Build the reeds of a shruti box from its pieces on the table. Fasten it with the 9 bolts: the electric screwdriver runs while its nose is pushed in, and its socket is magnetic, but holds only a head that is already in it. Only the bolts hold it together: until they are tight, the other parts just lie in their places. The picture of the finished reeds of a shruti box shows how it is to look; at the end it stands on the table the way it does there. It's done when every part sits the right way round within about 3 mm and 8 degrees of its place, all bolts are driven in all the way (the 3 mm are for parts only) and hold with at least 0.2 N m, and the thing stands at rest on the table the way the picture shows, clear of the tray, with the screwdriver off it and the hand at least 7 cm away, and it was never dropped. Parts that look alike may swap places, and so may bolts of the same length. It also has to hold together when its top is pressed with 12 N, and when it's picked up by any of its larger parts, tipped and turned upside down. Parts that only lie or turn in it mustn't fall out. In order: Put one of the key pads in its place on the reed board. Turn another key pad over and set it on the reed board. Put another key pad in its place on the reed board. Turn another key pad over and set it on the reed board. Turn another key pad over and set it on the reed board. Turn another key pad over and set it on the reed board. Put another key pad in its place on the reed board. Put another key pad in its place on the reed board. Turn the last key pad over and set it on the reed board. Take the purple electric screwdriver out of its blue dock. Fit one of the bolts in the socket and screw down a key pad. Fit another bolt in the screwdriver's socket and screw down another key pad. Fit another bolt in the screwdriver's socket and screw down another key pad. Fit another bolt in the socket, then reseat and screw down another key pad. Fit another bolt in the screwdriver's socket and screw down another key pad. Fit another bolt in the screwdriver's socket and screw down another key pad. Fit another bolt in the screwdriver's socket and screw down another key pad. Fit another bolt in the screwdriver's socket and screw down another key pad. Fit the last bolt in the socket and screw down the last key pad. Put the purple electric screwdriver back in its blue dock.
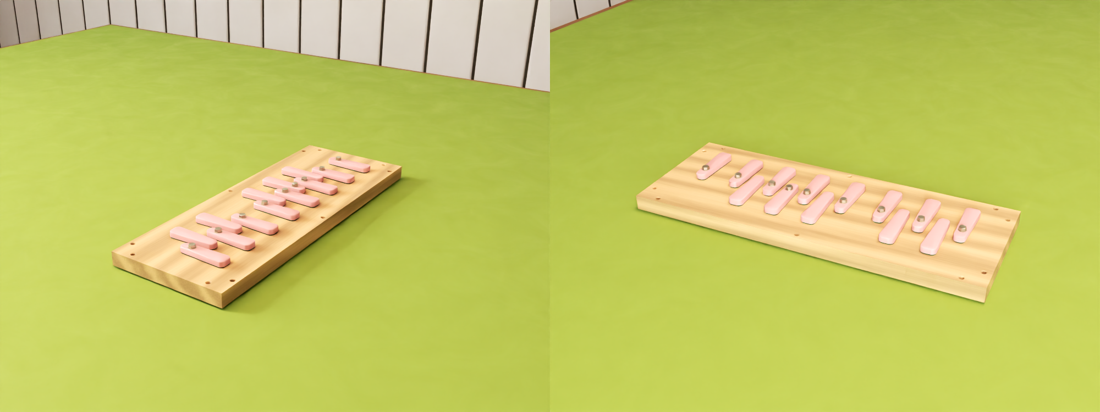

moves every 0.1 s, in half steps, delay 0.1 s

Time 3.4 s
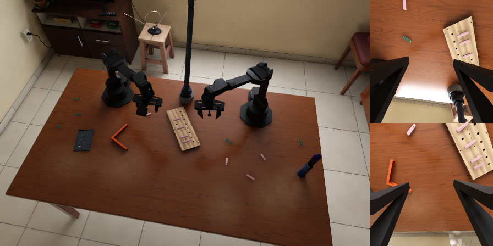C557 R455785457499600501599501483066 L533785448502600501402502518066

R500482500495500497500 L500486500498500503500
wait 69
R499484502
hold
hold
hold
hold
hold
hold
hold
hold
hold
hold
hold
hold
hold
hold
hold
hold
hold
hold
hold
hold
hold
hold
hold
hold
hold
hold
hold
hold
hold
hold
R498482503 L503486499497504505500
R498484511496504495500 L506490499495512507500
R495490518495510494496 L512500496495526507496
R495504528492518494500 L520514492497544508500
R496516534492526494495 L526526487496560509493
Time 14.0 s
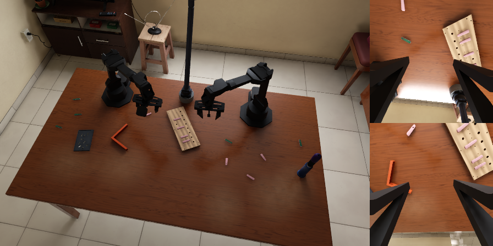C557 R454787458499600501598501479062 L533787448502600501404502527062

R499532540492530494500 L530540484496572509500
R497544544495534494496 L532548485494580508496
R493550549493536493500 L535554488494584508500
R488552553493536493496 L538556490495586507496
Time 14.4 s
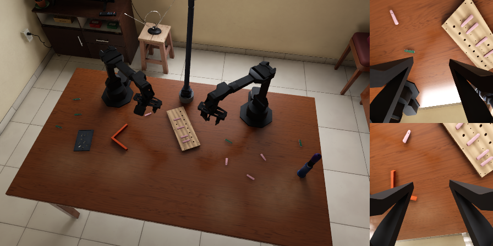C557 R454795464500600500592500462053 L537796446500600500423500564053

R486554556495536494500 L542556492495586507500
R480556557495536494496 L545554495493586507496
R476558559495536494500 L546554497493586507500
R471558560495536494496 L549556500493586507496
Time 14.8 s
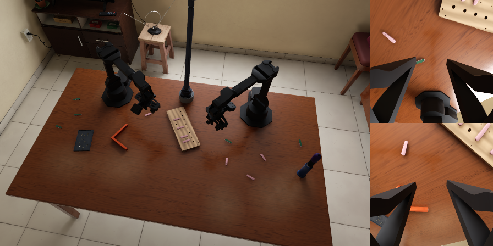C557 R451807472501600499582499443045 L544808445499600500465500594045

R468560561495536494500 L552558502494584505500
R467562562495536494496 L555558504494584505496
R464560563495536494500 L556556507494584505500
R464556560496534495500 L553552507493580507500
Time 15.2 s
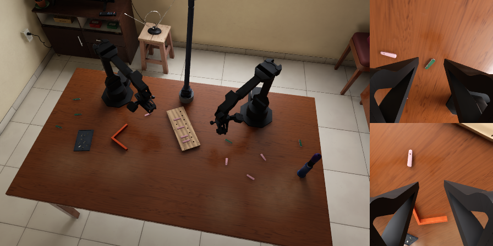C557 R446818481501600498568497426037 L552819446498600500514501599037

R465548551496528495500 L548544508492570504500
R469538542496522495497 L540534508492558504497
R477524530496516495500 L530524506494542505500
R484514523496512495500 L519514504495530504500
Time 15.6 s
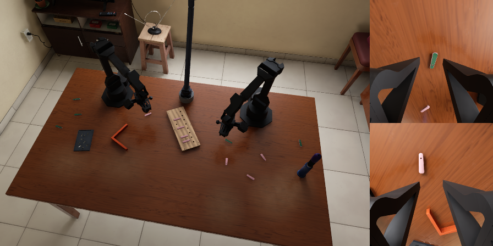C557 R440828490502600497554496416034 L560828448497600499552503585034

R491506516 L512504501495518504500
R496500509 L506496499
R501496506 L502492497
R503492502498500496500 L501490496497502505500
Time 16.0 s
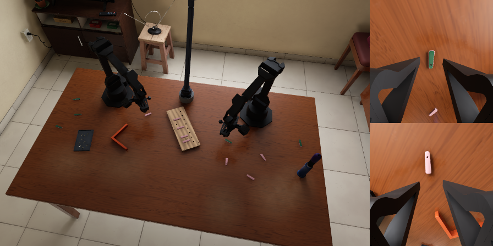C557 R438830492502600497551496414034 L562831448496600498561504579034

hold
hold
L498488496498500503500
hold
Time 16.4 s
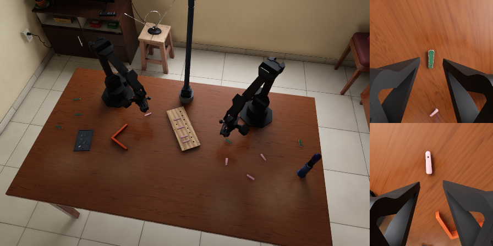C557 R437830492502600497551496414034 L562831448496600499561503579034

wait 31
R504494501497500498503
R503506502498500503500
R504522505497500508493
R508542510496500517500
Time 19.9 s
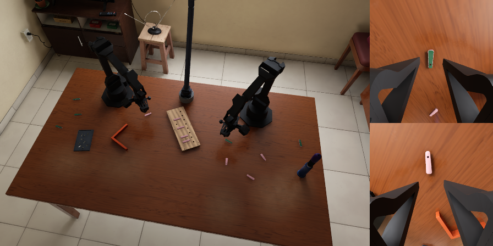C557 R438831492501600496550496413035 L562831448496600499561503579034

R509554511492500522492
R511556512490500522500
R511552512489498519500
R509540508490496515500
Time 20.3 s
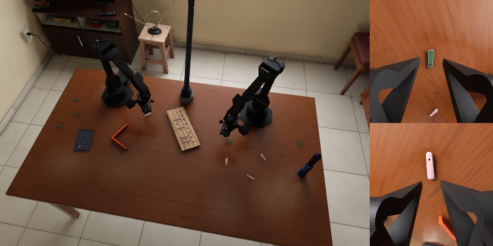C557 R439840494489599492549499413027 L562831448496600499561503579034

R507528507492496512500
R505518503
R505510503497498505503
hold
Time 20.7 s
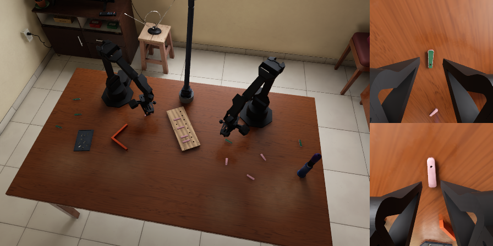C557 R439844495484598489550499413030 L562831448496600499561503579034

R504500501497498501495
hold
hold
hold
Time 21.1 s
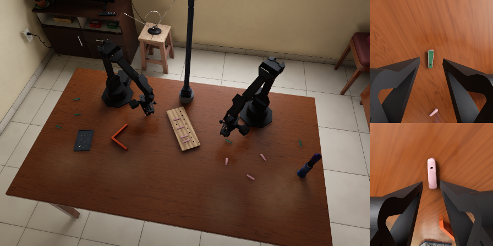C557 R439845495483598489550499414025 L562831448496600499561503579034

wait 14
R504500501
R506502502
R506506502
R505510503
R503510502
R503506502
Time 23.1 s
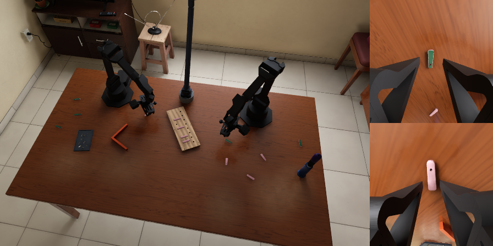C557 R440846495483598489550499413025 L562831448496600499561503579034

hold
hold
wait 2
R503498502500500500474
hold
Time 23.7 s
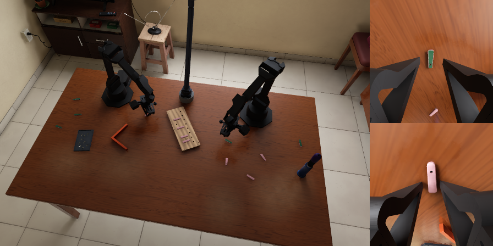C557 R440847495483598489550499414025 L562831448496600499561503579034

hold
R503498502
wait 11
R507482500499500497500
R511462498497498493500
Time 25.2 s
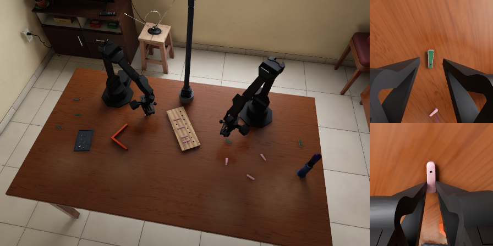C557 R440847495483598489550499413012 L562831448496600499561503579034

R513430495
R518398491496494492500
R535390481502478494500
R555400473508456496500 L496490495
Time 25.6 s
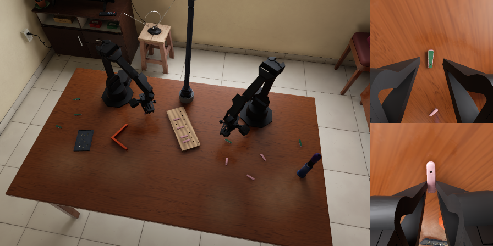C557 R440838495483598489552499414012 L562831448496600499561503579034

R577422463511438495500
R588444454512426494500
R592464451513422495500
R593474450513418492500
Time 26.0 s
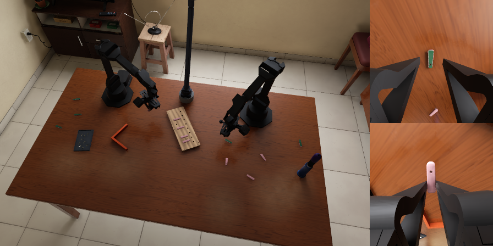C557 R450828490488599491579504439012 L562831448496600499561504579034

R592478451511418491500
R590476450510418490500
R589476452507418490500
R589476452505418489500
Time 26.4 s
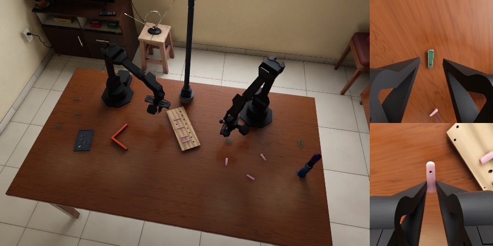C557 R464826484494600494599505484012 L562831448496600499561504579034

R587478451504418488500
R586478450504418488500
R583480450502418487500
R580480451500418486500
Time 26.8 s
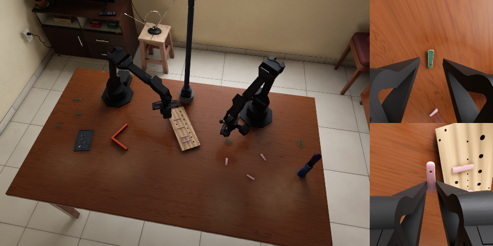C557 R477825478500600497595501532012 L562831448496600499561504579034

R579482452499418484500
R576482453497416483500
R573484453497418483500
R571484454495418482500
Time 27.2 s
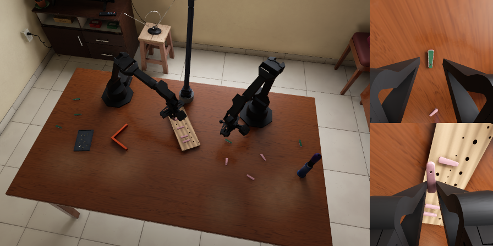C557 R488825471507600500568495573012 L562831448496600499561504579034

R569486456492418483500
R566486458491418482500
R563486458489418480500
R560486459488418479500
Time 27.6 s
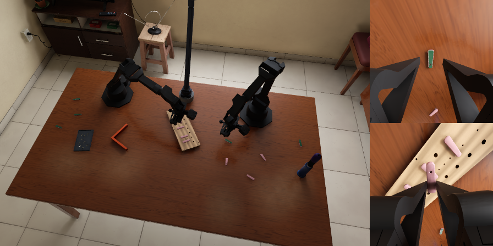C557 R498826466514599503525494597012 L562831448496600499561504579034

R557486459485420480500
R554488460485422480500
R544508467487436484500
R531534475492456487500
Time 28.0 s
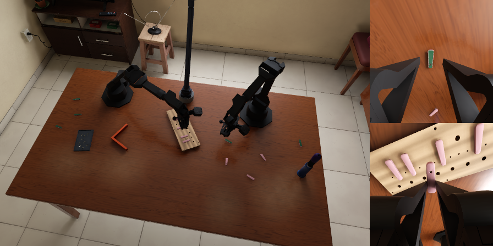C557 R507828461520598505478500598012 L562831448496600499561504579034

R519542484494476491500
R512534486
R507518490
R503508492
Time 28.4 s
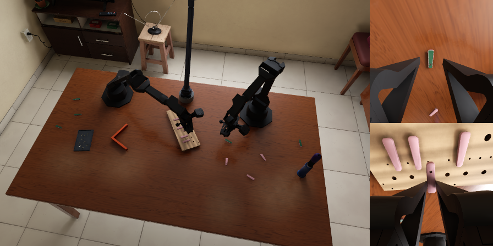C557 R509836459523597506464503593012 L562831448496600499561504579034

R500500493
R500494493
hold
hold
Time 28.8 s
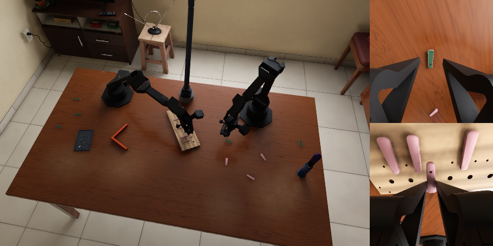C557 R510838459523597506463503593012 L562831448496600499561504579034

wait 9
R501490491498500496500
R498498489497498498500
R498504489497496498500
R496504488
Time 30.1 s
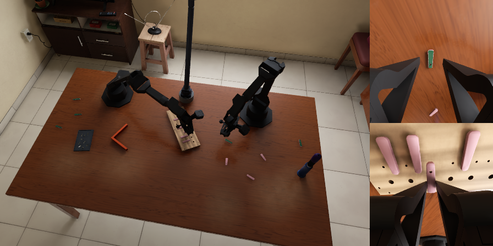C557 R510839459523597506463503593012 L562831448496600499561504579034

R498500489
hold
R500490490
hold
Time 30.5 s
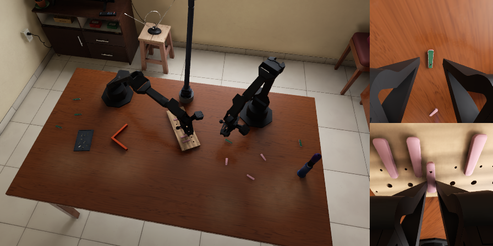C557 R509841459522597506461504592012 L562831448496600499561504579034

hold
R500486490497500498500
hold
hold
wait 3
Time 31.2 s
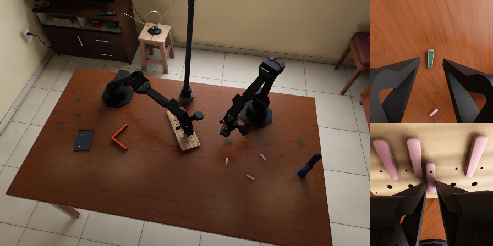C557 R509841459522597505461504592012 L562831448496600499561504579034

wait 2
R503486492
R503488495
R507490497
R508490498
hold
R509490501
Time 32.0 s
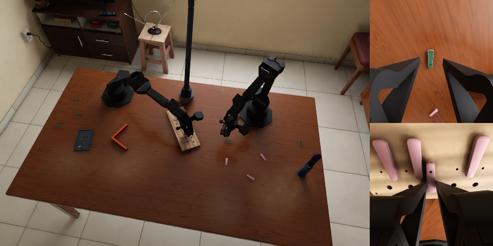C557 R509842458522597505461504592012 L562831448496600499561504579034

R509490501
R509492501
R508492503
hold
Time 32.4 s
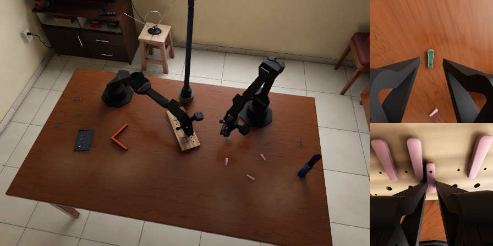C557 R509842458522597505462504592012 L562831448496600499561504579034

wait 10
R508488503
R510468500498500496500
R515444496496500492500
R517438497
hold
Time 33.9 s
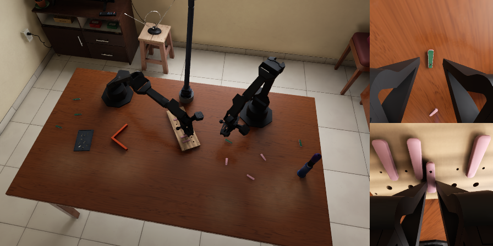C557 R510841458522597505462504592012 L562831448496600499561504579034

R512464501497500493500
R505484503499498494500
R505490503
R505490503499498497500
